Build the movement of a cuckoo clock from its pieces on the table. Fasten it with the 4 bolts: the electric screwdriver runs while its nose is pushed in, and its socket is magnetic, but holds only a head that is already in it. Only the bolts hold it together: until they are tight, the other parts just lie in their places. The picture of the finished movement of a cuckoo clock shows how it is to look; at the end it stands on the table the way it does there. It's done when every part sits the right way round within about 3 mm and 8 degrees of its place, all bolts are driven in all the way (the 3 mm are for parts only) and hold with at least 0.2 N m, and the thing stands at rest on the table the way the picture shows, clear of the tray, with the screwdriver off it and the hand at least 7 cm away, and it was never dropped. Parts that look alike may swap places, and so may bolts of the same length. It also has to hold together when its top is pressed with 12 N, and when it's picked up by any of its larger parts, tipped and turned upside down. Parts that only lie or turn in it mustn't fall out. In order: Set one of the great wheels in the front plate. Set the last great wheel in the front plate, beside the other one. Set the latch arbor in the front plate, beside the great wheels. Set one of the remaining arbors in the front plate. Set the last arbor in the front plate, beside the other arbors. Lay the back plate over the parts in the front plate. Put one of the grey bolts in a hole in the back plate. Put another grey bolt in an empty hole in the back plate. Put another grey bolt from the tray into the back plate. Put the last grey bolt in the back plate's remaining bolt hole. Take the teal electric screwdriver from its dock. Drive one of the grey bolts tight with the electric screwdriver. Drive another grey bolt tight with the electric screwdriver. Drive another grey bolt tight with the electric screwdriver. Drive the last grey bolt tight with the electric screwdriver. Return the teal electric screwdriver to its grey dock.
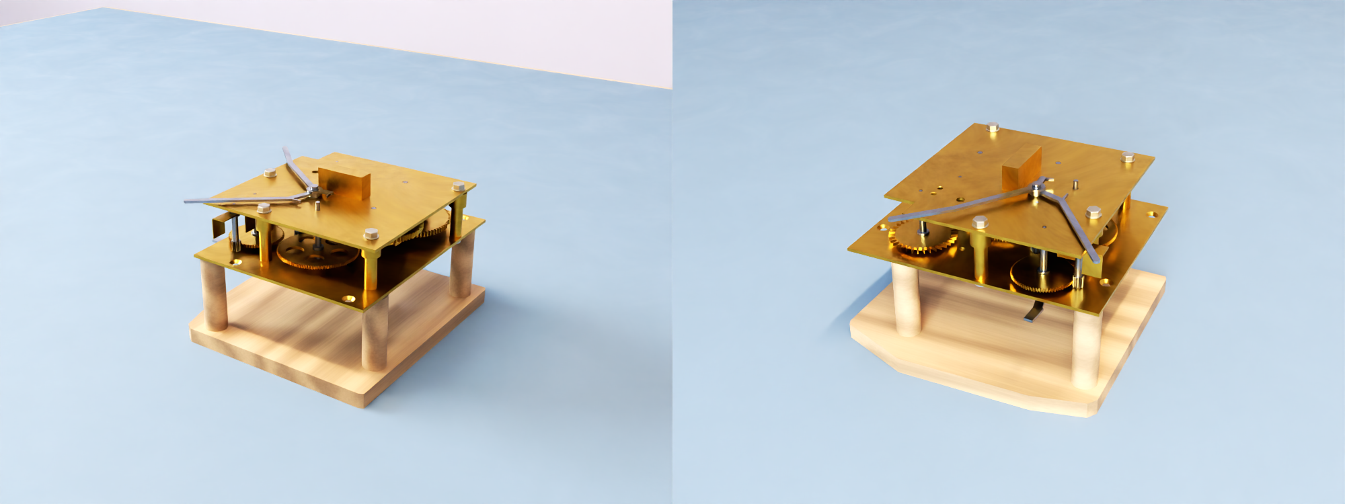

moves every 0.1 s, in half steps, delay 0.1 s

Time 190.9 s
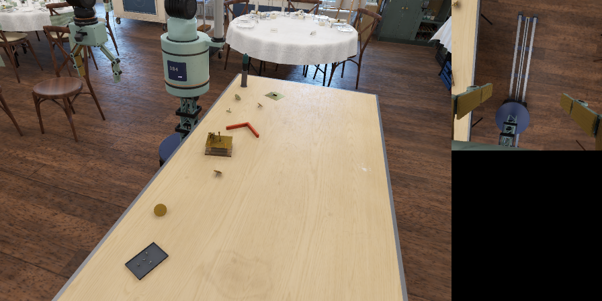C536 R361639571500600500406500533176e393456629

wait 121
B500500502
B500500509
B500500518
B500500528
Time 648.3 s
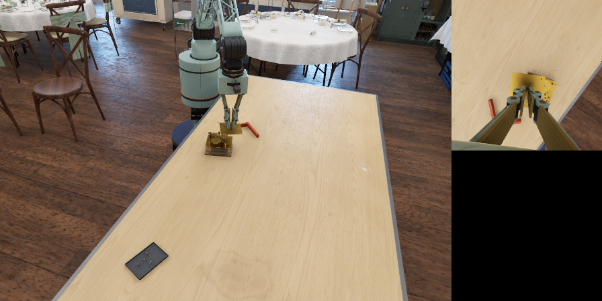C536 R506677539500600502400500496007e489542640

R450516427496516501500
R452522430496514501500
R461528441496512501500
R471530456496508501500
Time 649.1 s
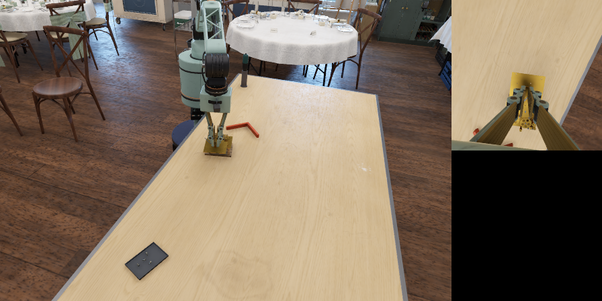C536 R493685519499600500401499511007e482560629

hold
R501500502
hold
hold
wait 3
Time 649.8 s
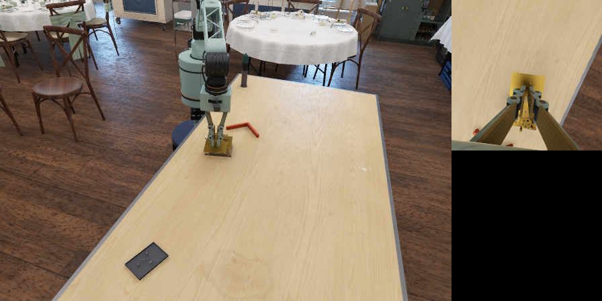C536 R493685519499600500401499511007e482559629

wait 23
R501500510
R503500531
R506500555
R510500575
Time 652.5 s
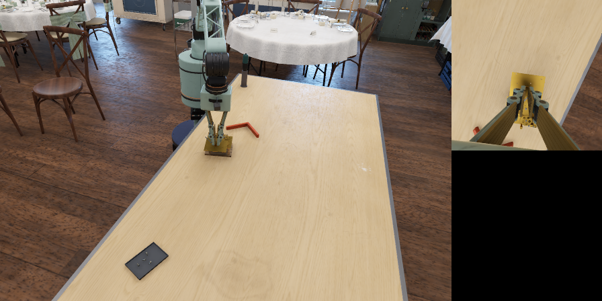C536 R493685525500600499401500511007e482553632

R511502585502500499500
R509500579
R506502563
R505510543507500499500
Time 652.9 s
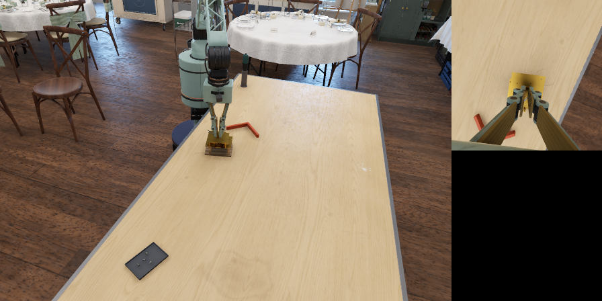C536 R495686542500600497401501511007e483538642

R504512523
R501508507
hold
hold
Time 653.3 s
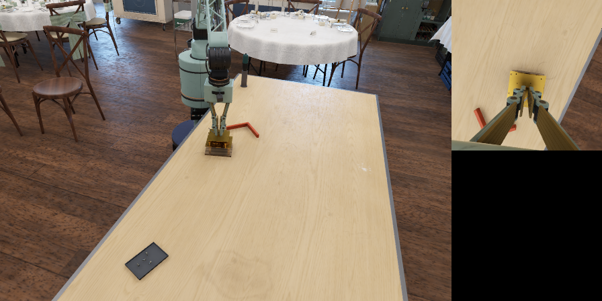C536 R496688545501600500401501511007e483538642

R500498500
hold
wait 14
R503502500
R505502503500500503500
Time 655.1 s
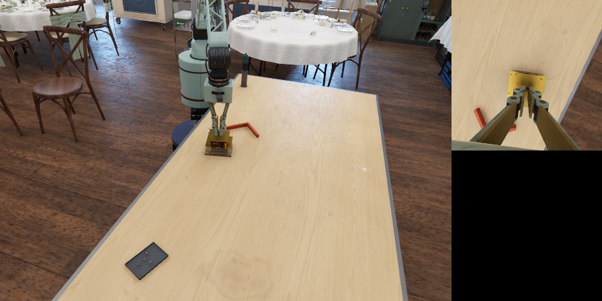C536 R496688545501600500401501511007e484538642

hold
R501500502
hold
hold
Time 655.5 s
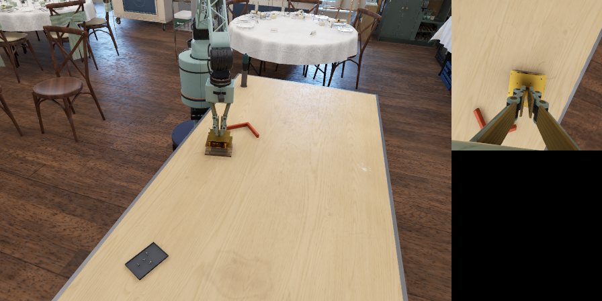C536 R496688545499600500401499511007e485538642

hold
hold
B500500499
B500500498
hold
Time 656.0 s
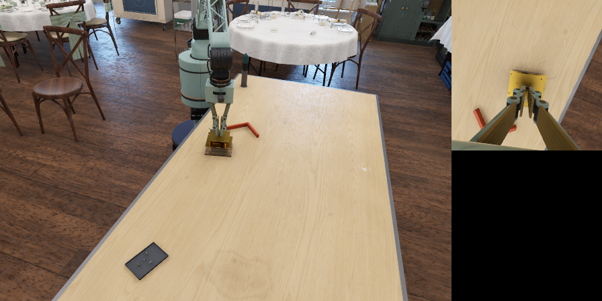C536 R496688545499600500401499511007e484538642

hold
hold
hold
R500498500
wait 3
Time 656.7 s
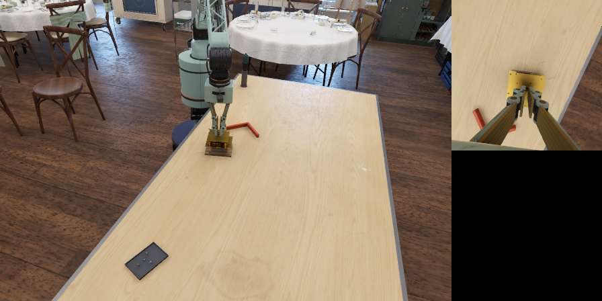C536 R496688545499600500401499511007e484538642

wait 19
R499500498502500499500
R499500498503500497500
hold
R500498500
hold
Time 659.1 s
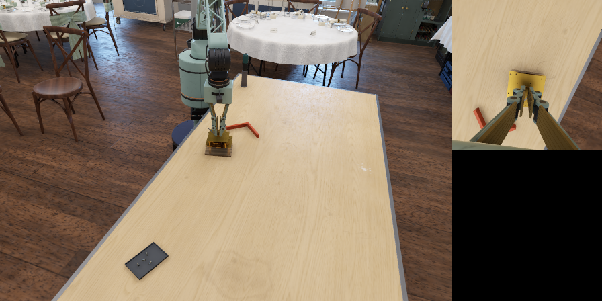C536 R495688545501600502401500511007e483539641

hold
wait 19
R501500502497500500500
hold
R501498502496500501500
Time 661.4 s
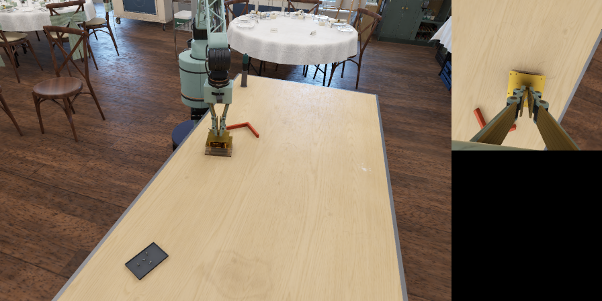C536 R496688545501600501401501511007e483538642

R501498502497500500500
hold
hold
R500500500
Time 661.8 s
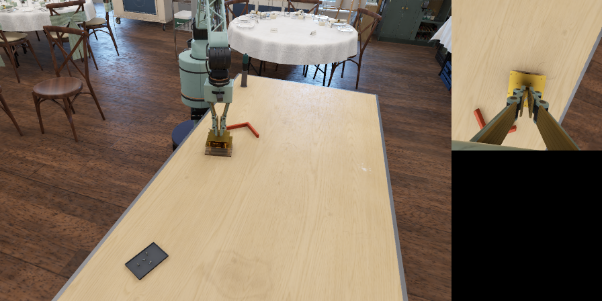C536 R496688545501600499401501511007e483537643

hold
hold
hold
B500500499
hold
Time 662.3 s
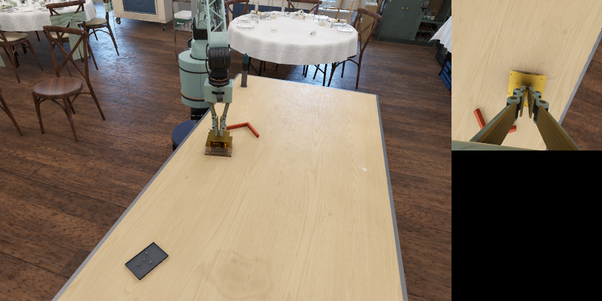C536 R496688545501600499401501511007e483537642

hold
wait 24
R503498500
hold
hold
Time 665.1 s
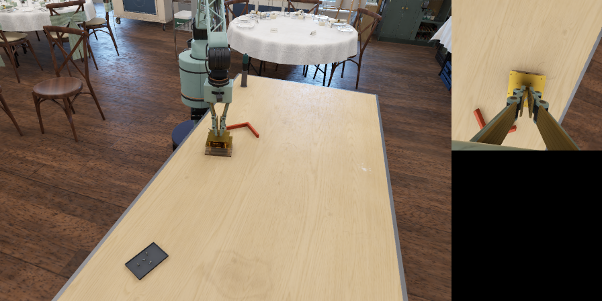C536 R496688545501600499401501511007e483537643

R500498500
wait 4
B500500499
hold
hold
hold
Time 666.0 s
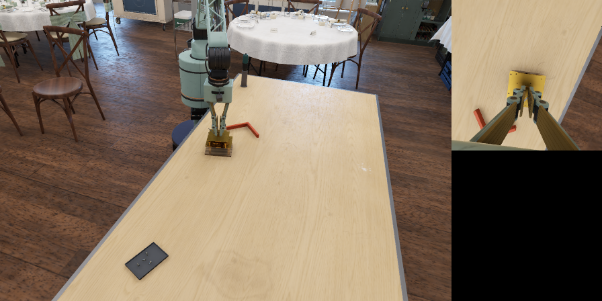C536 R495688545501600499401501511007e483537643

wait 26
R499500498503500500500
R496500498504500499500
hold
hold
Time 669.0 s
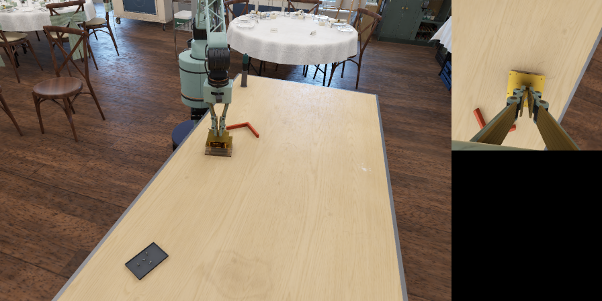C536 R495688545501600501401501511007e483539641

hold
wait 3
R500500500
B500500501
hold
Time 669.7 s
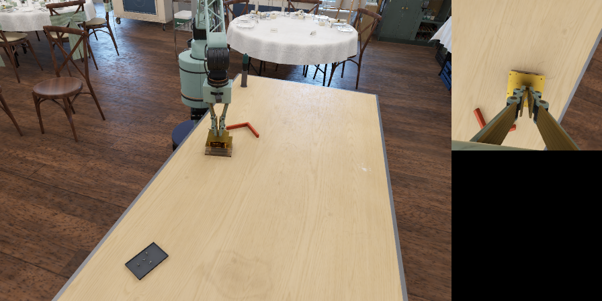C536 R495688545501600501401501511007e483539641

hold
hold
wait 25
R501498502498500501500
R501498502497500503500
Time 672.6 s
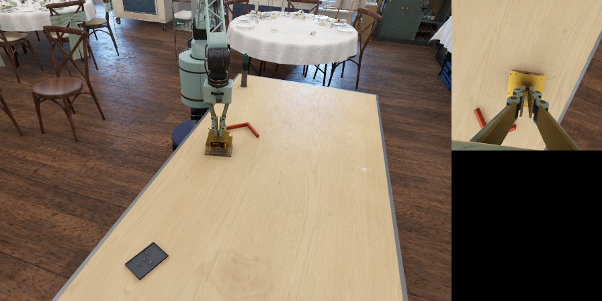C536 R495688545501600501401501511007e483538642

hold
hold
hold
hold
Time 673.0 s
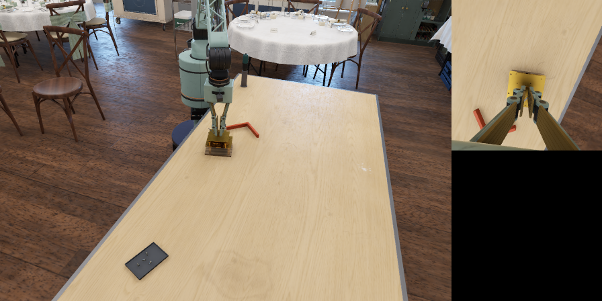C536 R495688545500600500401500511007e484538642

hold
R500498500
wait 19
R500500500
R500506500
R500512500e500514500
R500512500
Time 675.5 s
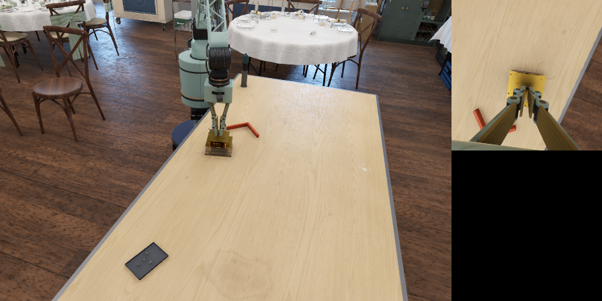C536 R495689545500600500401500511007e484539642

R500504500
hold
hold
hold
hold
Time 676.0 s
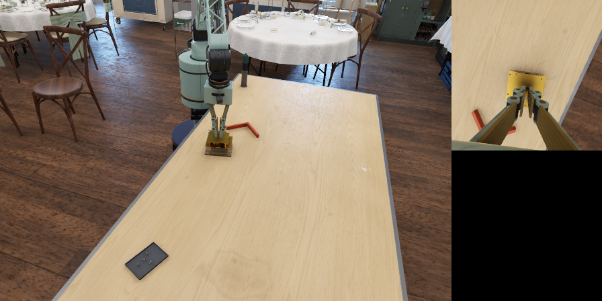C536 R495690545500600500401500511007e484540642

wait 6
R500500500500500500514
R500500500500500500509
hold
hold
hold
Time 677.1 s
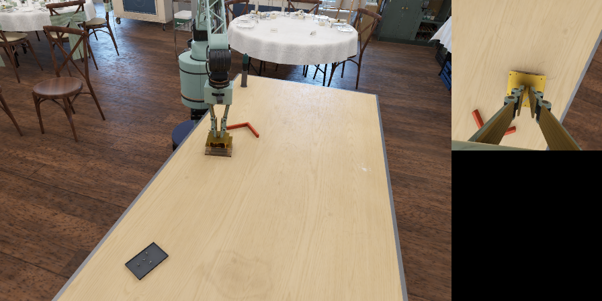C536 R495690545500600500401500511017e484540642

hold
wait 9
R503490500500496500500
R508476501500492500500
R517474502500480503500
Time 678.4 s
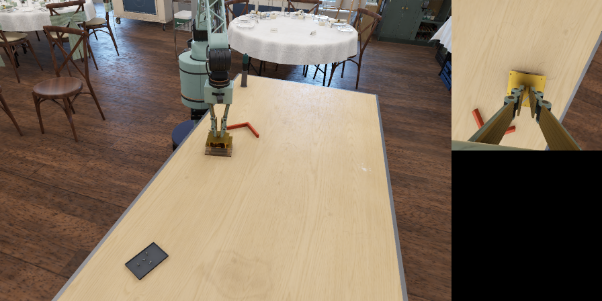C536 R496688545500600500400500508017e484539643

R525486502501468504491
R531496503501456504500
R531498503501448504500
R531500503501444504500
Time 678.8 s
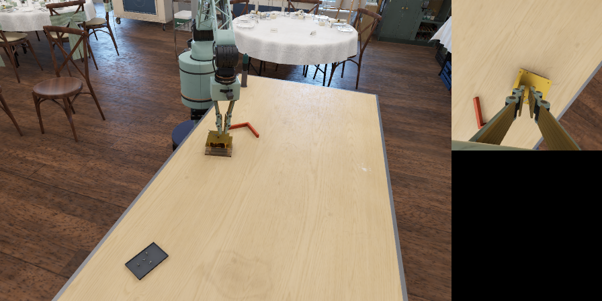C536 R502685545497600500403497477005e489538644

R528504503502444506500
R528502503502444506500
R528502503504442505500
R525502502504442505500
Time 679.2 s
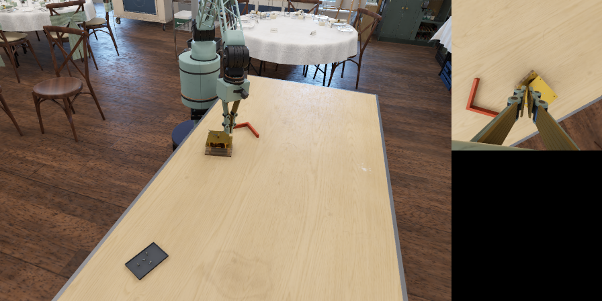C536 R508686545494600500422495437005e494540644

R527504501504442505500
R528502503505444506500
R529502504505444506500
R531502503507446505500
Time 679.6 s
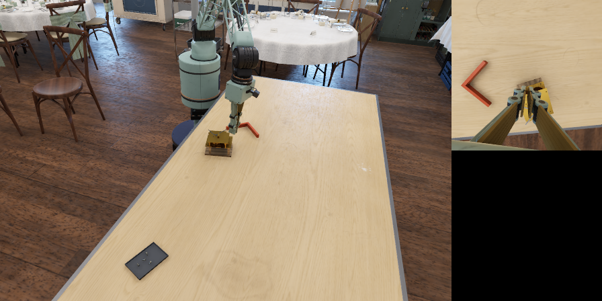C536 R515686546489599500457496410005e500541644

R531502503507448505500
R530502501505456503500
R529502504505462503500
R521502503504476502500
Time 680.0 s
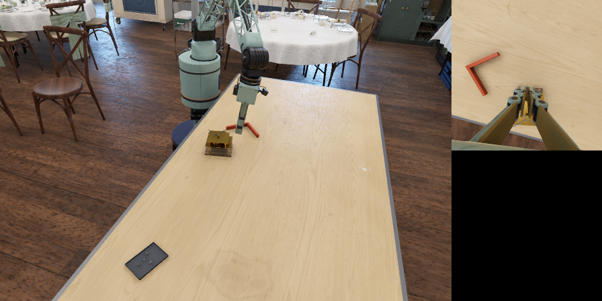C536 R521686546486599501491500400005e505543644

hold
R500500500499500498500
R502500499
hold
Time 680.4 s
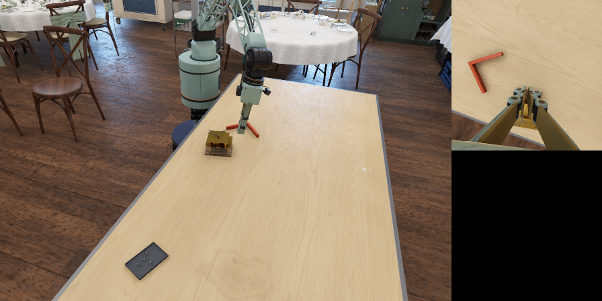C536 R523687546486599501495500400005e506544644

R500500500500500500500
hold
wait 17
R496500501
R481502511499500493500
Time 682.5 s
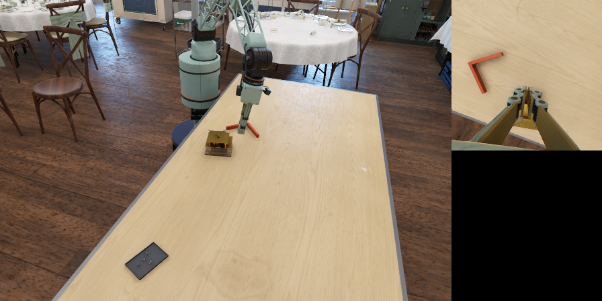C536 R522687546486599501495500400005e506543644

R467510520500500487500
R463528518498500486500
R475546511500500487500
R484544503
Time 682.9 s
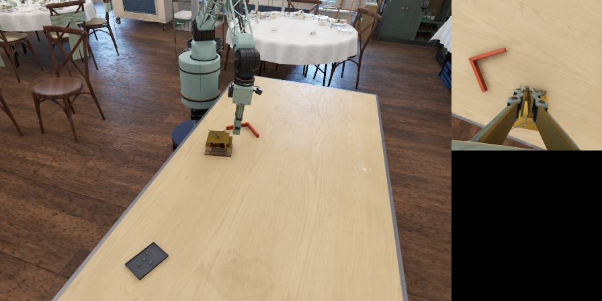C536 R516693550495600500495500400005e498540644

R493532501
R500516500
hold
R500500500
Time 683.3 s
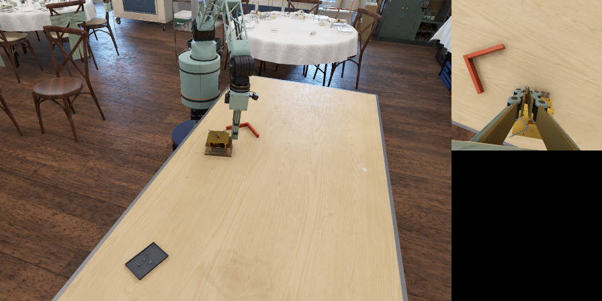C536 R515697550496600500495500400005e498542643

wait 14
R500502500
R500504500
R500506500
hold
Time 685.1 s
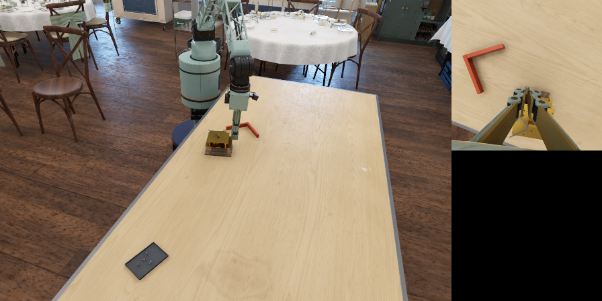C536 R515698550496600500495500400005e498543643

R500502500
hold
R500502500500500500497
R500502500500500500497
hold
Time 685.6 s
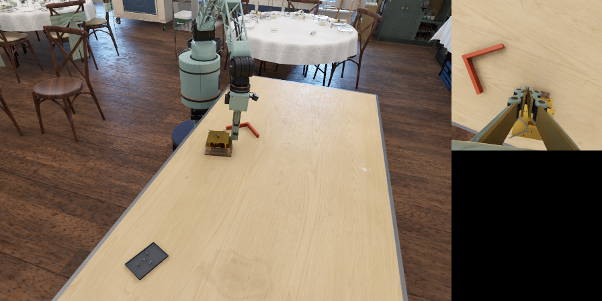C536 R515698550496600500495500400004e498543642

hold
R500500500500500500507
R500496500
R500500500
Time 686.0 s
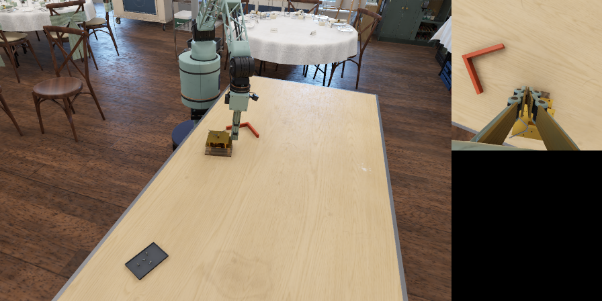C536 R515698550496600500495500400004e498543643

hold
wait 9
R496500501
R491500502
R491500502
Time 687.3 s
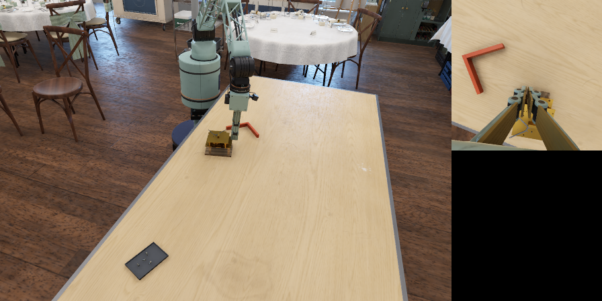C536 R515698550496600500495500400004e497542643

R496500501
hold
hold
hold
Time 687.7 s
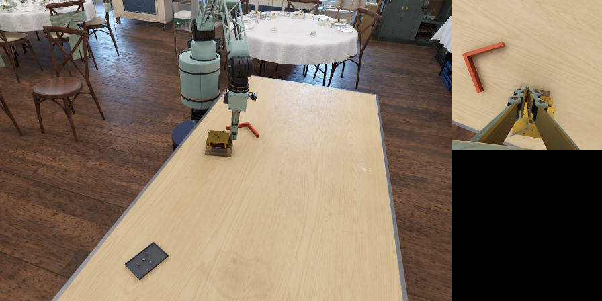C536 R514698550496600500495500400004e497542643

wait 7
R497498500
hold
hold
hold
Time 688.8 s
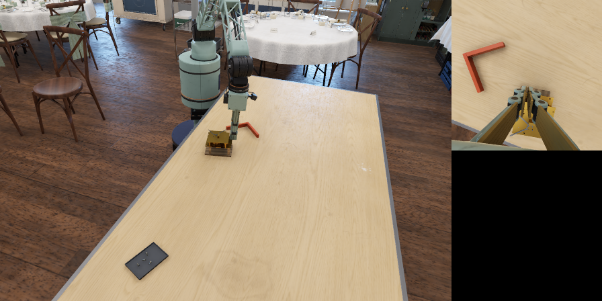C536 R514698550496600500495500400004e497542643

hold
hold
R503500500
R506500501
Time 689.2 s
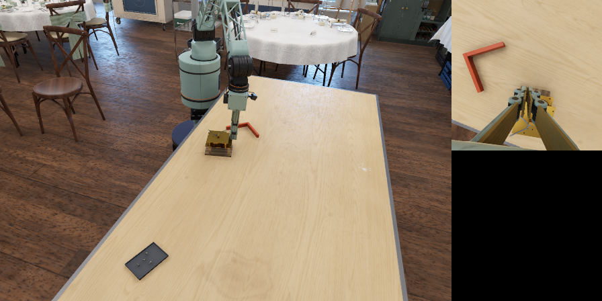C536 R514698550496600500495500400004e497542643

R507500499
hold
hold
hold
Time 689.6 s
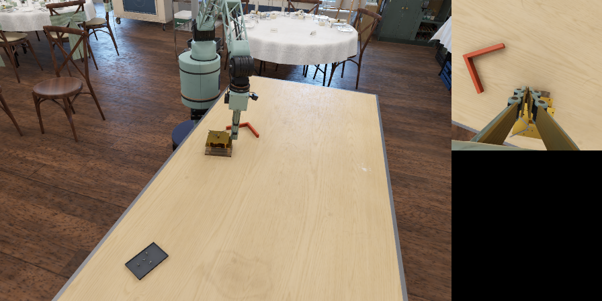C536 R515698550496600500495500400004e497542643

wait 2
R500498500
R500478500
R503456497
R515442493499500506500
R528448490500500513500
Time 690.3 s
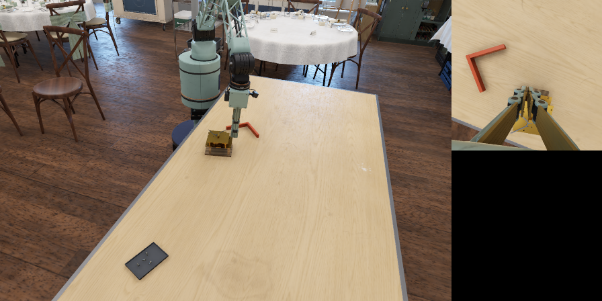C536 R515691550495600500495500400004e498539645

R539474488502500514500
R538500484503500513500
R525510489502500509500
hold
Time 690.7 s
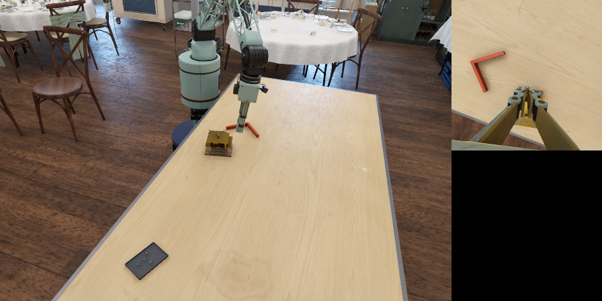C536 R523687547487599501495501400004e506544644

hold
hold
R500502500
hold
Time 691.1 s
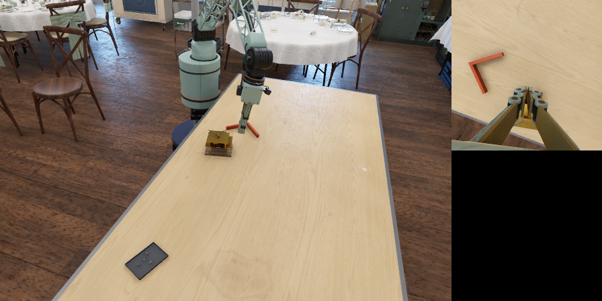C536 R523687547486599501495500400004e506543644

hold
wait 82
R500494500500500500508
R500482500
R500470500
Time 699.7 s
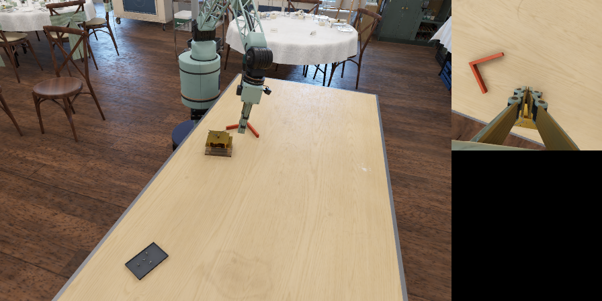C536 R523685547486599501495500400009e506543645

R500468500
R500474500
R500486500
hold
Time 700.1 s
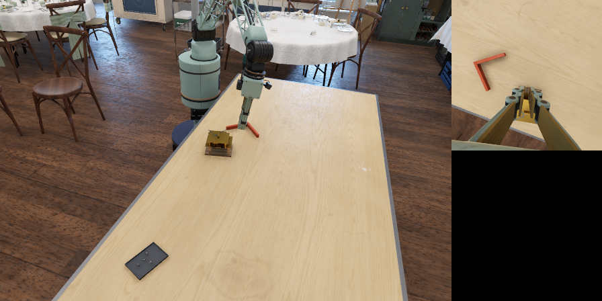C536 R523680547486599501495500400012e505540646

hold
hold
hold
B499498500
B497493500
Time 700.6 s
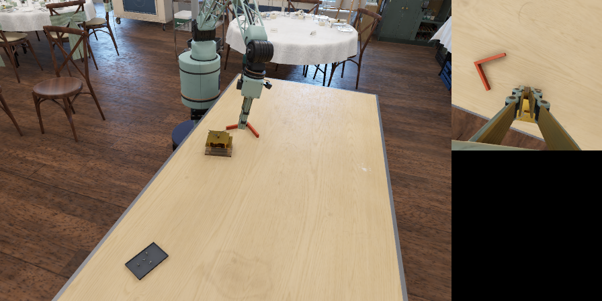C536 R523680547486599501495500400012e505540646

B494486500
B490478500
B487471500
B484464500
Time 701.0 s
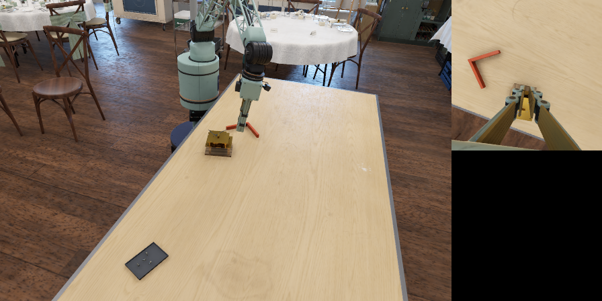C536 R520680537486599500495500400012e502540637

B481459499
B479454499
B477449500
B475445500
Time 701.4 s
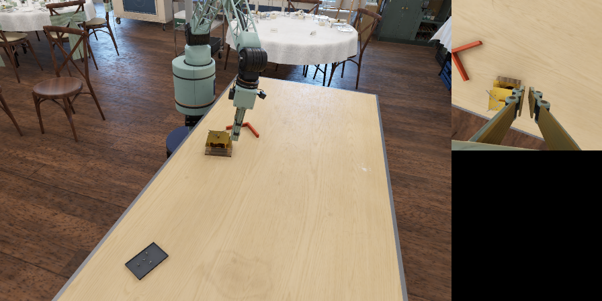C536 R512680517486599501495500400012e495540617

R499500498 B474441499
B473438499
B471436500
B470435500
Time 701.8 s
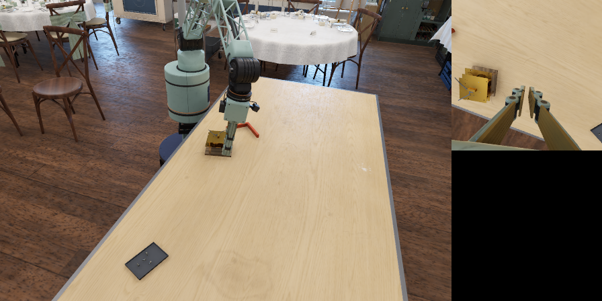C536 R502680489486599501494500400012e485540589

B471436499
B472436499
B472437500
B472439500
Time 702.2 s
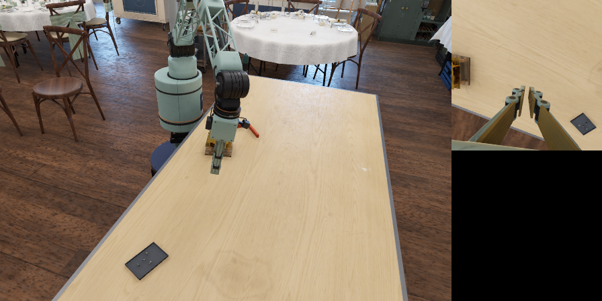C536 R492680460486599501494500400012e474540560

B474442499
B476445499
B478450500
B480455500
